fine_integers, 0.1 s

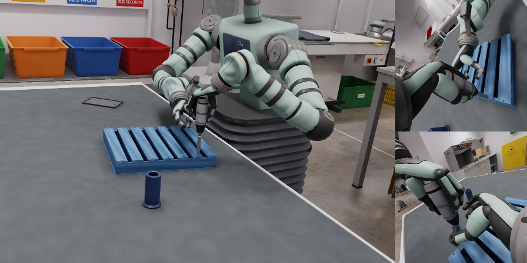R 426 292 136, -38 83 -40, 91 41 0, 28, tips 13 11 90, 13 67 91, 5 36 62. L 420 303 165, 1 -3 -100, -63 77 -3, 26, tips 13 -18 104, 20 -56 105, 6 -57 105. Base. Camera 1022 1359 567, -46 -82 -35, -88 46 9
42610,29181,13564,-11165,-17314,-7263,2836,1254,1100,9048,1298,6746,9111,538,3645,6212,41959,30305,16520,-10561,29553,-468,2574,1263,-1769,10436,2013,-5551,10533,566,-5656,10517,0,0,0

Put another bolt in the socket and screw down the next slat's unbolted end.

41990,30471,12880,-11191,-17315,-7278,2839,1191,1085,9061,1344,6735,9094,539,3646,6223,41880,30242,16447,-10556,29554,-462,1109,1523,-4371,9633,1806,-4247,10126,480,-4387,10007,0,4,0
